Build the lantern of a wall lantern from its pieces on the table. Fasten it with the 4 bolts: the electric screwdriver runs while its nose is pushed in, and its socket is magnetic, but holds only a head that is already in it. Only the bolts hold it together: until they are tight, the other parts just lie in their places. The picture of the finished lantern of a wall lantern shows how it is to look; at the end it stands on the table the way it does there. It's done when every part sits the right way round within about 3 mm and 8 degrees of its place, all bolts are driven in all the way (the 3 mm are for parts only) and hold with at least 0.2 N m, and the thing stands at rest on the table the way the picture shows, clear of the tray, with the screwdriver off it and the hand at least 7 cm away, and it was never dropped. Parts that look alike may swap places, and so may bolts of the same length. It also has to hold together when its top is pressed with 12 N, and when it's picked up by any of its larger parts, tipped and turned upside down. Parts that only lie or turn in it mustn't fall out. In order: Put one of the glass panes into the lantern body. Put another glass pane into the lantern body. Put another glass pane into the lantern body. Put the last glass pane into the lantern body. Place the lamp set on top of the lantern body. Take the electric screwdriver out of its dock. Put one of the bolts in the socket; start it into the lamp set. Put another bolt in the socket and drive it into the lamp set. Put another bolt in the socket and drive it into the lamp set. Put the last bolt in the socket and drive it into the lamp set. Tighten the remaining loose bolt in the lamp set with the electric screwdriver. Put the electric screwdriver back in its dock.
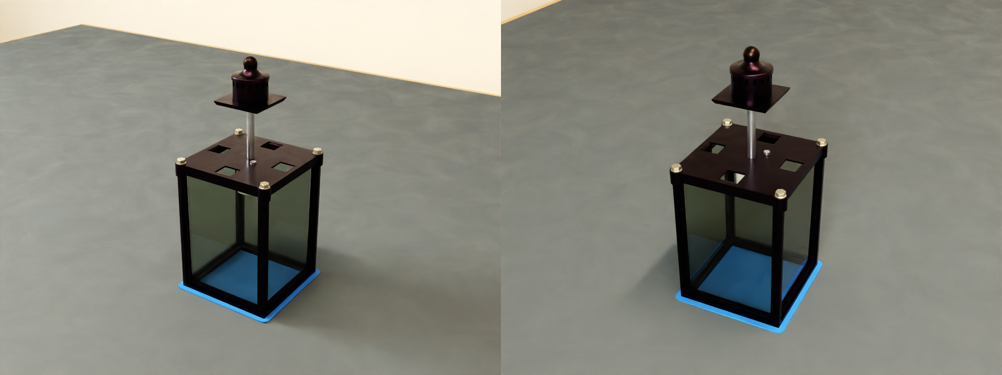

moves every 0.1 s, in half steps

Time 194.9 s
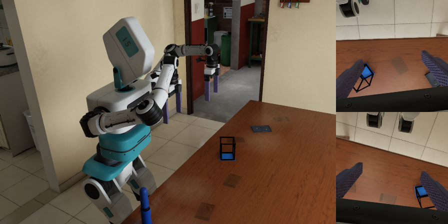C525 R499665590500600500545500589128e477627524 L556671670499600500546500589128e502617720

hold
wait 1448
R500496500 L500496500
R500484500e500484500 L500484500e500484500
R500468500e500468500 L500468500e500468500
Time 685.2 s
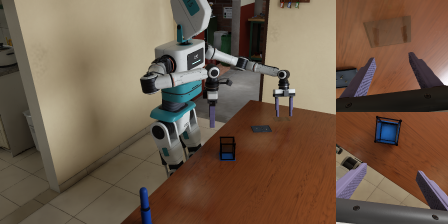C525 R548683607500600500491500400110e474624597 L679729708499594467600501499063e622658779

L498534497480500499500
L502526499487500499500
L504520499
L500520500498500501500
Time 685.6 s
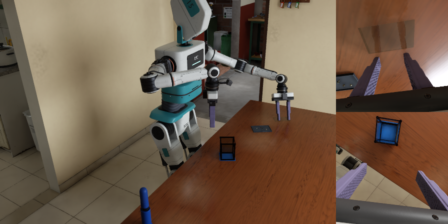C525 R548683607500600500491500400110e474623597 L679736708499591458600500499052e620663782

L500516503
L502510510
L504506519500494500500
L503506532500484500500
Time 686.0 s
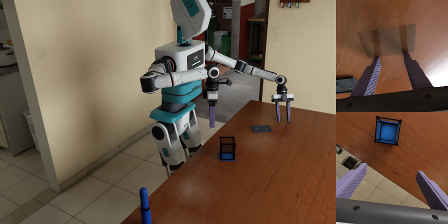C525 R548683607500600500491500400110e474623597 L679738709500590456600500500052e619664783

L503506547503472500500
L505506560503462500500
L501506568500456500500
L493508573500454500500e474486582
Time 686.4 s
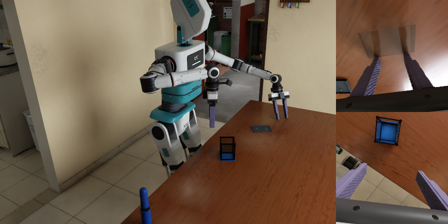C525 R548683607500600500491500400110e474623597 L680738720512590458596500527052e616664797

Re502500499 L485510574501452502500
L483510573502452503500
L476510570503454500500
L470510572503452500500
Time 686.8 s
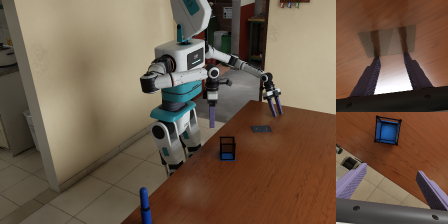C525 R548683607500600500491500400110e474623597 L677738734526590465580500559052e610659812

L460510569501452502500
L455510565500452503500
L450508557500454503500
L447508554501454502500
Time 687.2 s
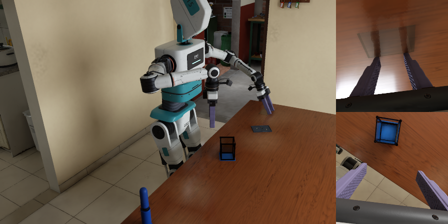C525 R548683607500600500491500400110e474623597 L668738747537590476554501584052e605654823

L442508550502452503500
L439508545502450503500
L436510537502450503500
L432510532500452503500
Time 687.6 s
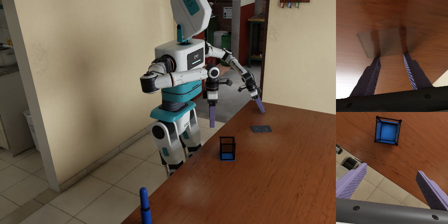C525 R548683607500600500491500400110e474623597 L656738756544590491520500598052e601653827

L431510526501454504500
L429510518502456503500
L436510510501462504500e501530487
L447510505501470504500
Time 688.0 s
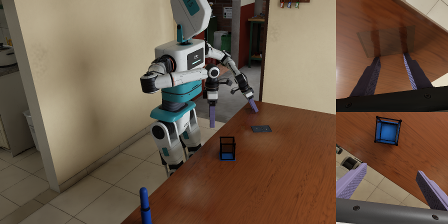C525 R548683607500600500491500400110e474623597 L644738759545589504489501599052e600657827

L461510503499480506500
hold
hold
L487510499501498504500
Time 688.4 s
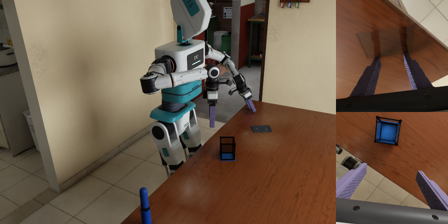C525 R548683607500600500491500400110e474624597 L641738760544589508481501598052e600659826

hold
hold
hold
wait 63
L476510497
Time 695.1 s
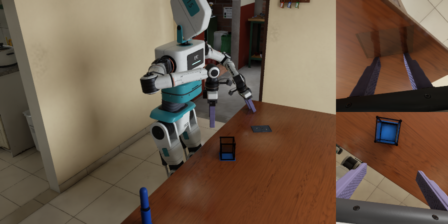C525 R548683607500600500491500400110e474624597 L641738760544589509480500598052e600660825

L465510495
L457508494
L453508492
L454508490
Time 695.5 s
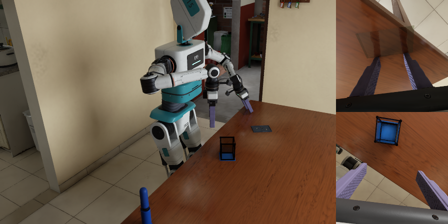C525 R548683607500600500491500400110e474624597 L634738759545589509480500598052e599661825

L454506490
L455506492
L462504495
L478498496
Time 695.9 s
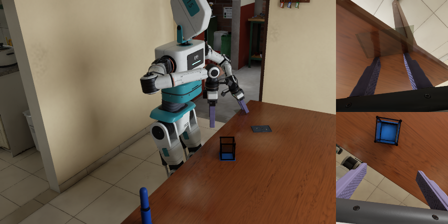C525 R548683607500600500491500400110e474624597 L627738757544589509480500598052e598664825

L494490499499500506472
L506478501
L508470497498500501500
L509470482490502502500
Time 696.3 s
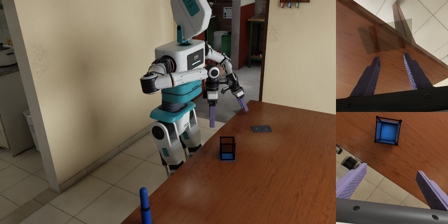C525 R548683607500600500491500400110e474624597 L627733757542590508480501598052e599662825

L513474462478504503500
L516490435462506505500
L518506414447508505500
L518510410442508504500
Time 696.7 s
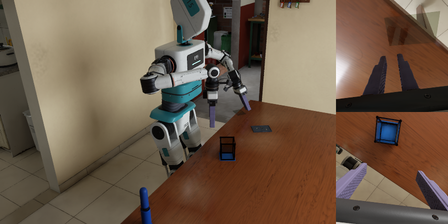C525 R548683607500600500491500400110e474624597 L630731744539590482484526595024e598656829

L514504412439508503500
L508492424438506502500
L505484441438506502500
L496482466448506499500
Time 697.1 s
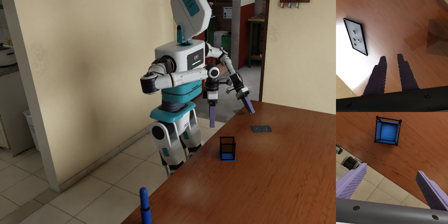C525 R548683607500600500491500400110e474624597 L633730727536573442487565574024e595652834

L489480488459504497500e477482523
L486480498466504497500
L484482501469506497500
L483486517472504498500
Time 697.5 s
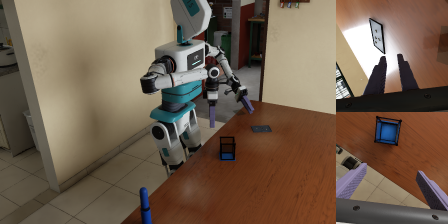C525 R548683607500600500491500400110e474624597 L630725726535553423491584554024e587652839

L482488534475504496500
L484488540478504493500
L483488541479502495500
L477492555475504496500
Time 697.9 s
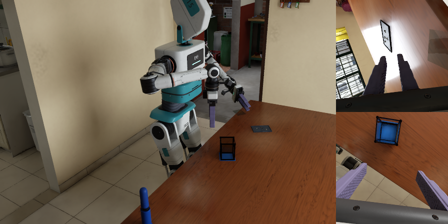C525 R548683607500600500491500400110e474624597 L626723734534538414495592539024e566659844

L468498573472508495500
L462510582472510495500
L461520583473510497500
L462530582474510498500
